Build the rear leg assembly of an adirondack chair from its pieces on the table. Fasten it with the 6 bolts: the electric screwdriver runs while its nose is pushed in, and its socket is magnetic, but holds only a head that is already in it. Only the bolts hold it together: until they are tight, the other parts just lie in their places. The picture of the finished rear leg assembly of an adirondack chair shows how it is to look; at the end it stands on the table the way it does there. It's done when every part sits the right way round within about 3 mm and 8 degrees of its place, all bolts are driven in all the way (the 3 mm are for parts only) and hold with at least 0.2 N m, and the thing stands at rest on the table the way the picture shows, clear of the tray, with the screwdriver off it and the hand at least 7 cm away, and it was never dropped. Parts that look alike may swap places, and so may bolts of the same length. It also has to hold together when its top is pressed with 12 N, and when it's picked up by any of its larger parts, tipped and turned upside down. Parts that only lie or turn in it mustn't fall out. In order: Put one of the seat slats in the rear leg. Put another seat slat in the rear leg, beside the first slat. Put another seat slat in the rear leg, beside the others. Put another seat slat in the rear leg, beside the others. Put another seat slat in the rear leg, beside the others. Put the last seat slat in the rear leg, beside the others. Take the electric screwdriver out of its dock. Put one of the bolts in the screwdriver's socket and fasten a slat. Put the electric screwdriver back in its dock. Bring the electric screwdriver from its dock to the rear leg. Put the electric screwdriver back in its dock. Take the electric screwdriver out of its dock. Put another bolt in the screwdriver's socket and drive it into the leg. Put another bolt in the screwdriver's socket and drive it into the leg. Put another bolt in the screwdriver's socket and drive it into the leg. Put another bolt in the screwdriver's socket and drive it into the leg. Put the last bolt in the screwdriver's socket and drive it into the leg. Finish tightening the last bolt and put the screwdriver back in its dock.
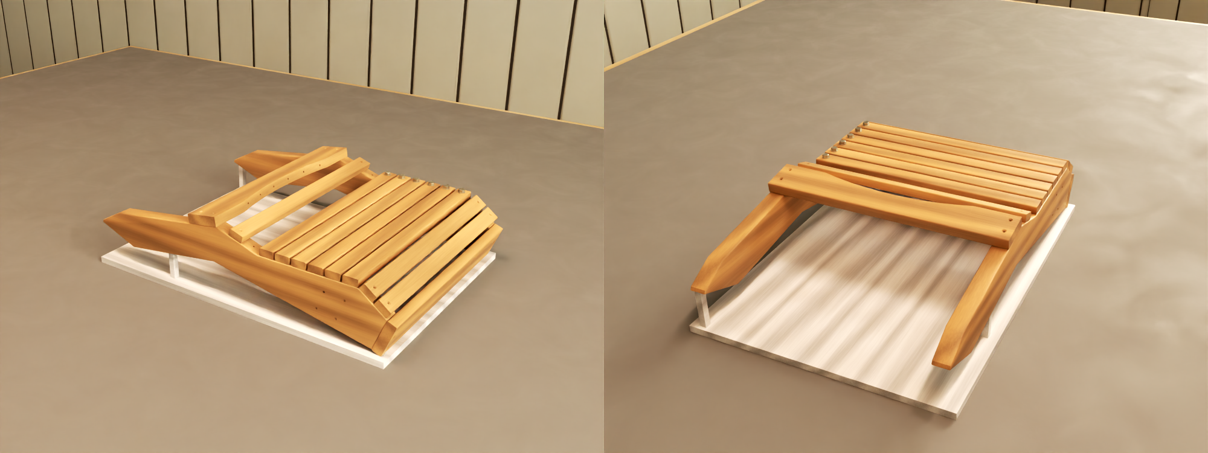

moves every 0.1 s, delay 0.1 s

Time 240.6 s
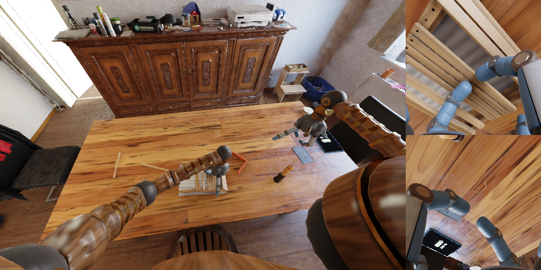C552 R639669376500600500494500600022t500479663i646500658m500520663r354500658e663601274 L520732350489599503599511506016t500518662i642500661m500482662r362500664e437661296

L499496499i504500497
L498492501500500499500t500502500m500497500
L497486506499500496500i502500498e495496506
L497483509498500494500
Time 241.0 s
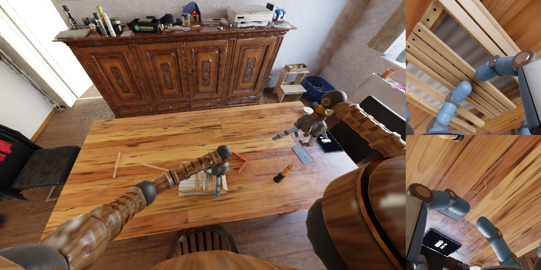C552 R639669376500600500494500600022t500479663i646500658m500520663r354500658e663601274 L520730350490599503599510506018t500519662i646500658m500482662r354500658e436661296

L498485510498500493500
L499490509498500494500i502500498
hold
L500498500
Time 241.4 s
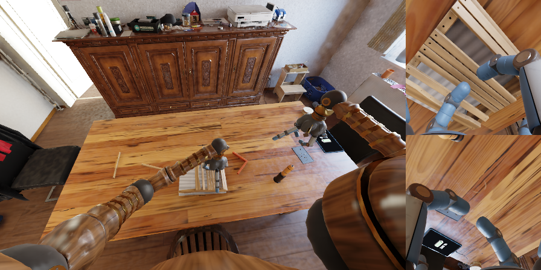C552 R639669376500600500494500600022t500479663i646500658m500520663r354500658e663601274 L520724354499600500600501506021t500520663i644500659m500479662r354500658e433660297

hold
hold
hold
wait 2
L499499499
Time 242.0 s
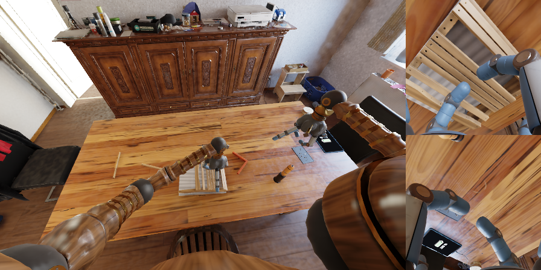C552 R639669376500600500494500600022t500479663i646500658m500520663r354500658e663601274 L520724355499600500600501506021t500520663i644500659m500479662r354500658e433660297

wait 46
L498499499
L494498500500502500500
L488496500500506500500
L478493500500510500500e483498500
L470490501500514500500
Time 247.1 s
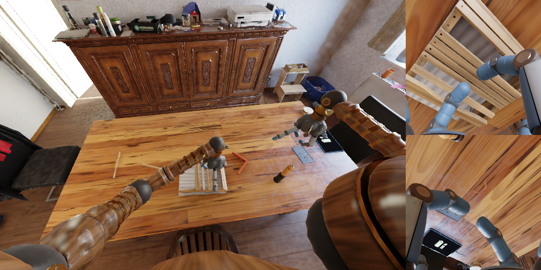C552 R639669376500600500494500600022t500479663i646500658m500520663r354500658e663601274 L516723355499600500600501499021t500520663i644500659m500479662r354500658e431660297

L462489502500519500500
L456489502499522500500e467496498
L453491502499523500500
L452493503499524500500e463491497
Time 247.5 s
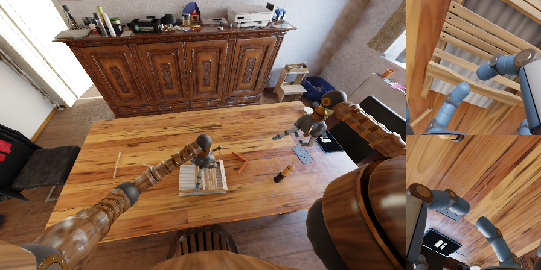C552 R639669376500600500494500600022t500479663i646500658m500520663r354500658e663601274 L497718356500600501594500466022t500520663i644500660m500479662r354500658e414660293

L453497502499525501500
L452499502500524501500e462487498
L451500502499524501500
L449500504499525501500
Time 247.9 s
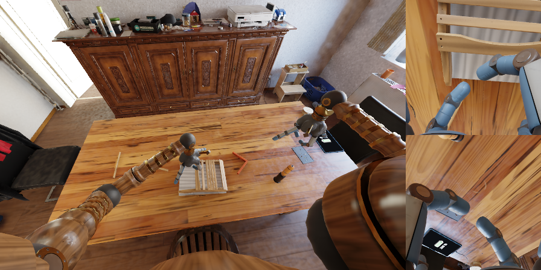C552 R639669376500600500494500600022t500479663i646500658m500520663r354500658e663601274 L479717357500600501578501437022t500520663i644500660m500479662r354500658e401657290

L450500503499525500500e461481497
L450500501499524500500
L451499502499524500500
L451499503499524500500e465475496
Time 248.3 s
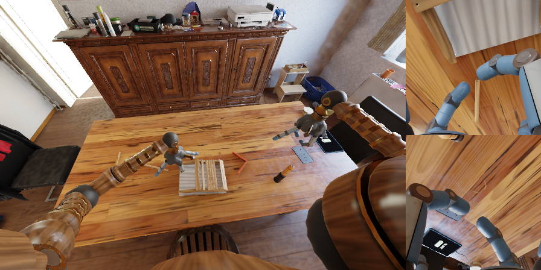C552 R639669376500600500494500600022t500479663i646500658m500520663r354500658e664601274 L457717358500600501548501412022t500520663i644500660m500479662r354500658e383649287

L452501502500523501500
L454505502500523501500r500500499
L457511502499522500500
L459516502499520500500r498500498e480483495
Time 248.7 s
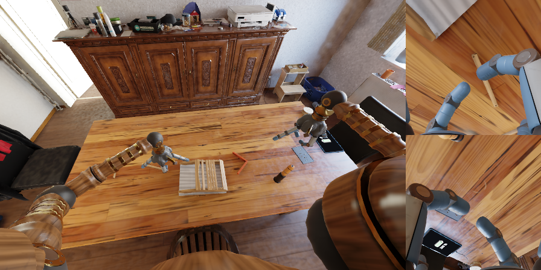C552 R639669376500600500494500600022t500479663i646500658m500520663r354500658e664601274 L437719360500600501513501401022t500520663i644500660m500479662r356500659e369639283

L463524502500518500500r497500497
L467530502500516500500r497500497
L473528501500513500500r495500496
L478523500500511500500r497500497
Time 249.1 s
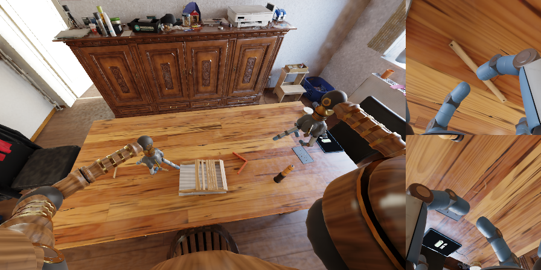C552 R639669376500600500494500600022t500479663i646500658m500520663r354500658e664601274 L422731361500600500486500401022t500520663i644500660m500479662r359500662e362634280

L484516499501508500500e498497501
L490510499501504500500r496500496
L495504499r495500496
L498501499500501500500
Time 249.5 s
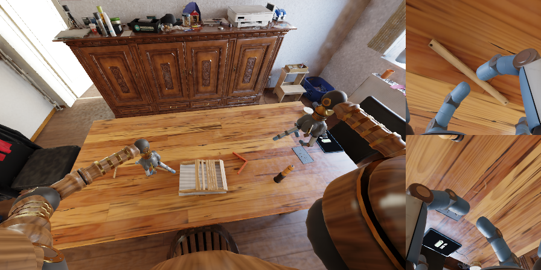C552 R639669376500600500494500600022t500479663i646500658m500520663r354500658e664601274 L416738361500600500476500403022t500520663i644500660m500479662r358500661e361633279

hold
hold
hold
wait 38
L501502500
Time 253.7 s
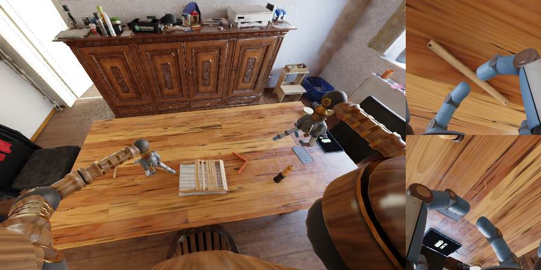C552 R639669376500600500494500600022t500479663i646500658m500520663r354500658e664601274 L416738361500600500475500403022t500520663i644500660m500479662r354500657e361633279

L502505502500499500500
L504509505
L505512507
L506514506
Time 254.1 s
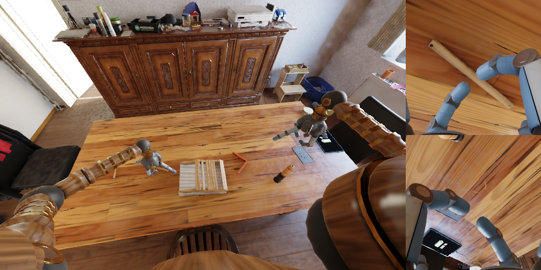C552 R639669376500600500494500600022t500479663i646500658m500520663r354500658e664601274 L417741363500600500476500403022t500520663i644500660m500479662r354500657e363634281

L504514505
L501511502
L499507500
L500505498
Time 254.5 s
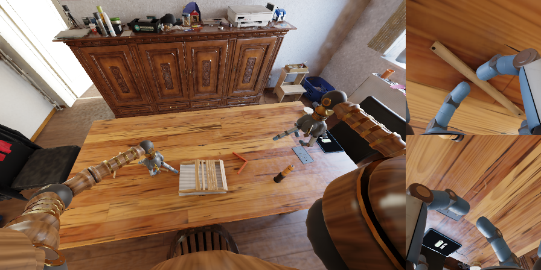C552 R639669376500600500494500600022t500479663i646500658m500520663r354500658e664601274 L419746365500600500476500403022t500520663i644500660m500479662r354500657e367637283

L500503498
hold
L499500499
Lt500496500i502500498m500504500
hold
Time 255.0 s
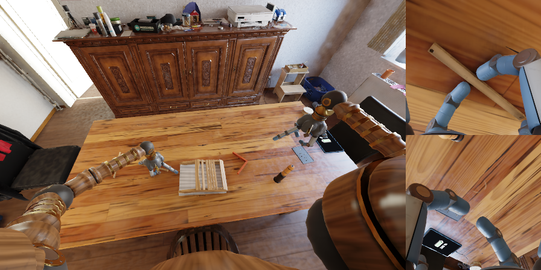C552 R639669376500600500494500600022t500479663i646500658m500520663r354500658e664601274 L419748365500600500476500403021t500520663i644500660m500479662r354500657e367638283

Lt500495500m500505500
Lt500495500m500505500
Lm500505500
Lt500499499i502500498m500503498r502500501
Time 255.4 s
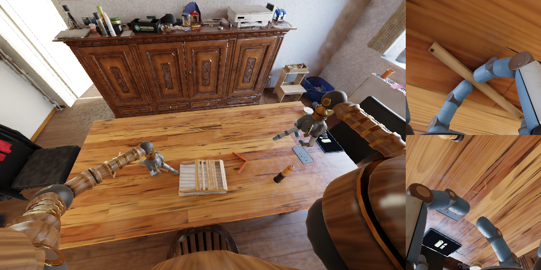C552 R639669376500600500494500600022t500479663i646500658m500520663r354500658e664601274 L419748365500600500476500403010t500514663i643500660m500485663r354500657e367638283

Lt500498498i498500501m500504496r505500505
Li495500504r508500506
Lt500497498i494500504m500504498r508500506
Li496500503r508500506
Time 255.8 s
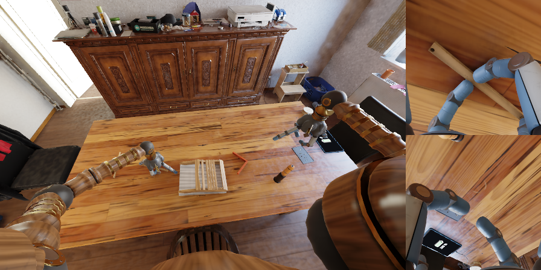C552 R639669376500600500494500600022t500479663i646500658m500520663r354500658e664601274 L419748365500600500476500403008t500513662i637500665m500486662r358500661e367638283

Lr508500506
L499501499i498500502
L499500499r508500506
L499498499
L499495499i497500502
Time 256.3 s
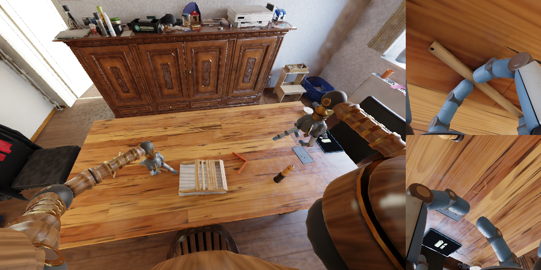C552 R639669376500600500494500600022t500479663i646500658m500520663r354500658e664601274 L419747365500600500476500403008t500513662i635500667m501486662r360500662e367638283

L499491499r508500506
L499490499i498500501r508500505e497495503
Li498500501r508500505
Li497500502m499504497r508500505
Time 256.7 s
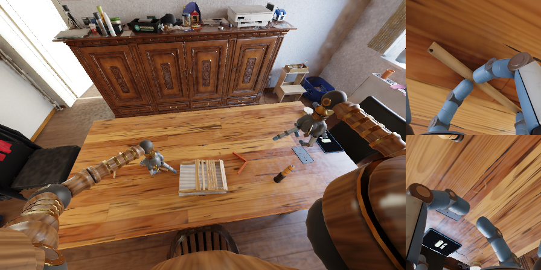C552 R639669376500600500494500600022t500479663i646500658m500520663r354500658e664601274 L419744365500600500476500403008t500513662i631500669m500486662r368500668e366636283

Li496500502r508500504
Li496500502r506500503
hold
Li496500502r503500502
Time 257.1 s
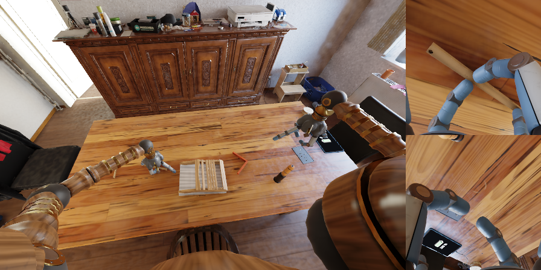C552 R639669376500600500494500600022t500479663i646500658m500520663r354500658e664601274 L419744365500600500476500403008t500513662i626500672m500486662r376500673e366636283

Li496500502
Li496500502
hold
Li498500501
R498499499t500499500m500502500 L500498499
R493500498500502502500 L500494499
R485502497499505505500 L500488499
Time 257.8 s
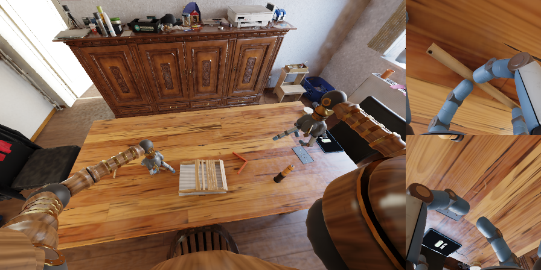C552 R639669376500600500494500600023t500479663i646500658m500521662r354500658e664601274 L419743365500600500476500403008t500513662i621500674m500486662r378500674e366636283

R476504496498508508500 L501480499500501499500
R467506496498510511500e493517504 L502472499
R459508495496513513500 L503465498500502500500e490485505
R454509494495515515500 L503461498
